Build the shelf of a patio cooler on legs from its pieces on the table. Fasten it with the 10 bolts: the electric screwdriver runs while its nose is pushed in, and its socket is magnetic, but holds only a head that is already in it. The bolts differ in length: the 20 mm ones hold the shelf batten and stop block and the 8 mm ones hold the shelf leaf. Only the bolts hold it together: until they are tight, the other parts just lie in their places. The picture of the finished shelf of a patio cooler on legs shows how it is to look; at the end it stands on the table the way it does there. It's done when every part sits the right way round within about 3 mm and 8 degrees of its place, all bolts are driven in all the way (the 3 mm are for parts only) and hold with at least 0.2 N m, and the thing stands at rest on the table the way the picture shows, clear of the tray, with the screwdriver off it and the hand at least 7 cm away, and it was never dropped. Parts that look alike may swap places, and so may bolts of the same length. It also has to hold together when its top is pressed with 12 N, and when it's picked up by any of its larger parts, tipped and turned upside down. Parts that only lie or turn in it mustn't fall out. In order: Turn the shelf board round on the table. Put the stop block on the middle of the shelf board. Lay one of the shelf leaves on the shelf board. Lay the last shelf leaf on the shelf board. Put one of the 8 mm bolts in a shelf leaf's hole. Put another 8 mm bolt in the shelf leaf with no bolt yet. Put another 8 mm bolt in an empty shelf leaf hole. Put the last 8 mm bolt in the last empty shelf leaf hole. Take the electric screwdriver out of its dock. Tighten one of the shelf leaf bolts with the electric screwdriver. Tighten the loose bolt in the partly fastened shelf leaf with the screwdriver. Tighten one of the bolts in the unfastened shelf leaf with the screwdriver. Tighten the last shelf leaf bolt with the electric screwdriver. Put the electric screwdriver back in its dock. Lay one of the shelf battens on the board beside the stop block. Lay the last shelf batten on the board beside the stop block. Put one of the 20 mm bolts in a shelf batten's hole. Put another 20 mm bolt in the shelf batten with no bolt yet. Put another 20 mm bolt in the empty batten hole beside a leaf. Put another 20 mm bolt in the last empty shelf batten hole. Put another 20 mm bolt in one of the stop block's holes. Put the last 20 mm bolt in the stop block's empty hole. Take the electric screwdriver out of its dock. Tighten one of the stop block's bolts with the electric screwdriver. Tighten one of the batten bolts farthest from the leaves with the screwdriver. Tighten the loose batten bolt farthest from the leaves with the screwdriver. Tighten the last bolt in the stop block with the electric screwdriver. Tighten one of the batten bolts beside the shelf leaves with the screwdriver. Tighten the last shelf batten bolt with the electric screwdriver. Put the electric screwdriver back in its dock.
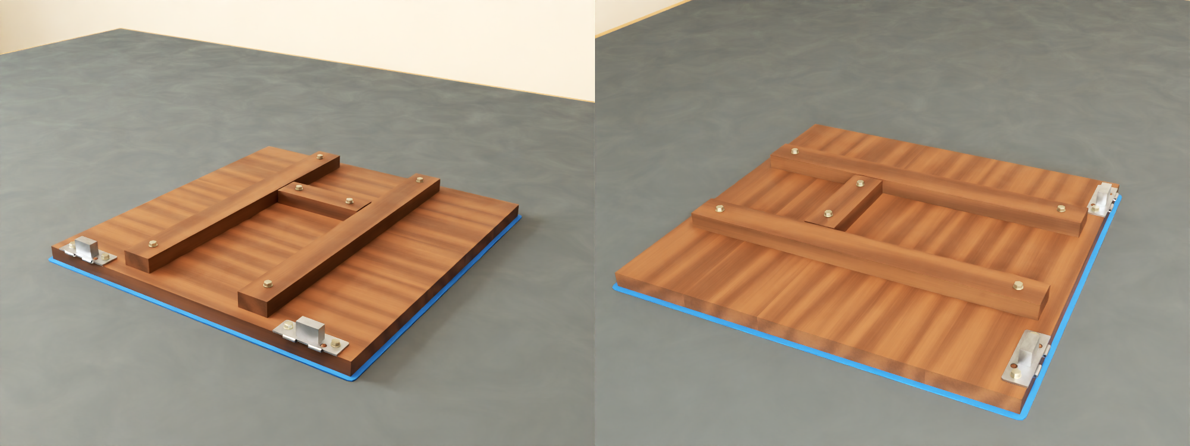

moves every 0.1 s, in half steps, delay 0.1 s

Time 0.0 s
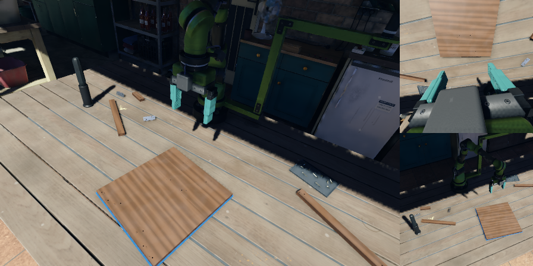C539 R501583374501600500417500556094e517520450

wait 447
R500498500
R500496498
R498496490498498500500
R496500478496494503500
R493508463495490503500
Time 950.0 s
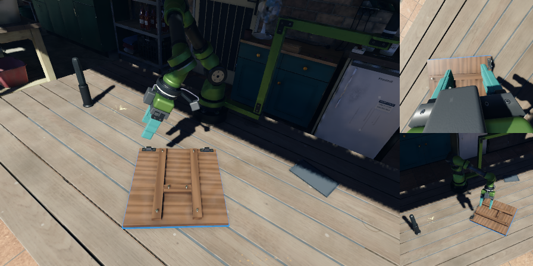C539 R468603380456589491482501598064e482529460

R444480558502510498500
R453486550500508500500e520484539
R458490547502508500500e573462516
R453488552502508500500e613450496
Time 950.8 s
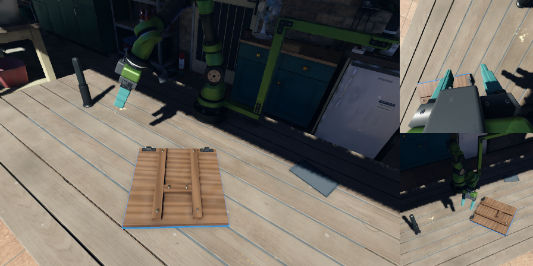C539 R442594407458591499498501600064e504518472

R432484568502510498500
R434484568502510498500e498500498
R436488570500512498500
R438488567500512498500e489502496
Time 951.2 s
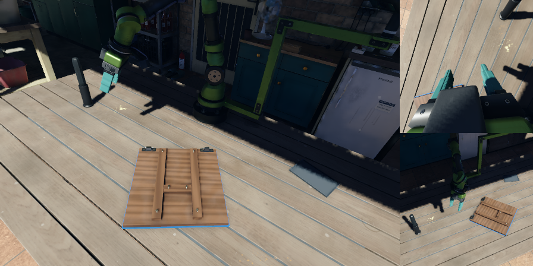C539 R429590420459591502505500600064e507518471

R433490572502512498500
R436490568502510500500
R435492572500512500500e471508500
R436492568500512498500
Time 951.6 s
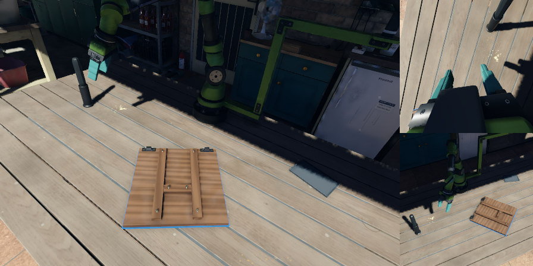C539 R413588437461592505514500599064e502519471

R436492566500510498500
R434492570500510500500e458516502
R436492568500510500500
R439492565500510498500
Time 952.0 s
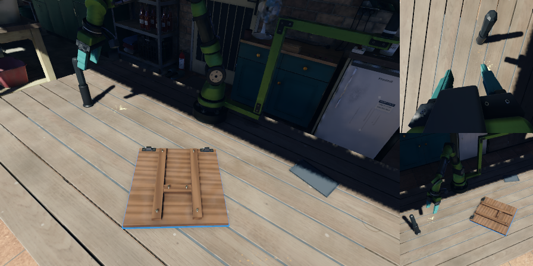C539 R399586452463592508522500597064e494522472

R439494565500512498500e451524499
R439496561502512500500
R440498557502510500500
R449500553500508498500e452532503
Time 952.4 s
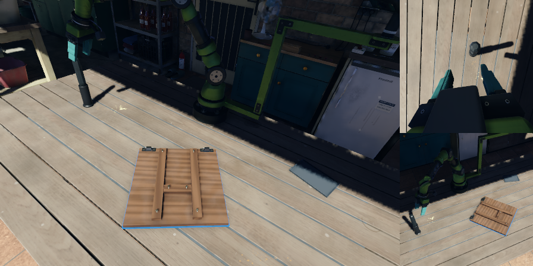C539 R385584466465593511530500595064e483527472

R461502540500506500500
R474504523500504500500
R488506513
R495504505
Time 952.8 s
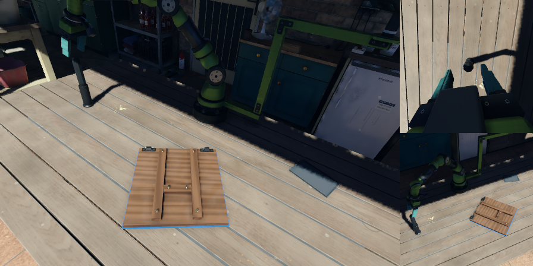C539 R377585475467593513535500594064e474533473

hold
hold
hold
hold
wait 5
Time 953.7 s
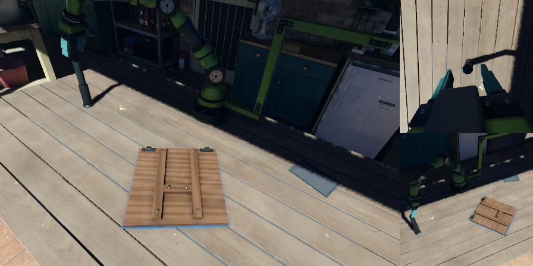C539 R376585476467593513535500594064e473534473

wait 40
R500502500
R498508500500502500500
R495514503500502500480
R493526504
R493536504
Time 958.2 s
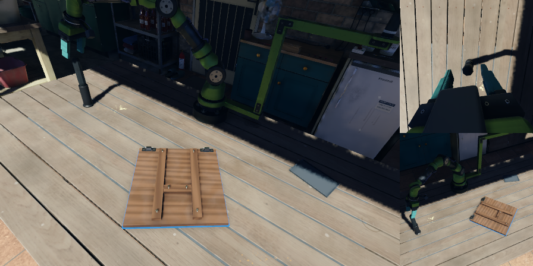C539 R375588476467593513536500593064e473534473

R494540501
R496538501
R498534500
R500528500
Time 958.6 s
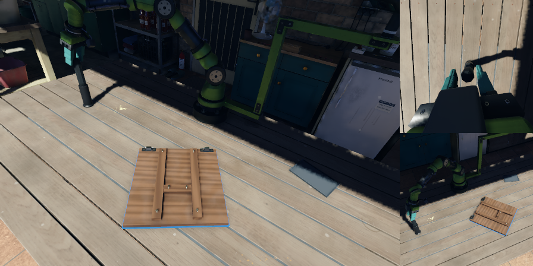C539 R374595477467593513536500593044e471536473

R502518500
R500510500
R500504500
hold
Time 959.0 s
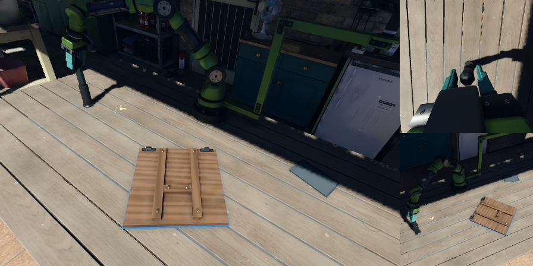C539 R374600477467593513536500593044e471536473

hold
R500500500500500500460
R500500500500500500460
R500500500500500500460
R500500500500500500463
hold
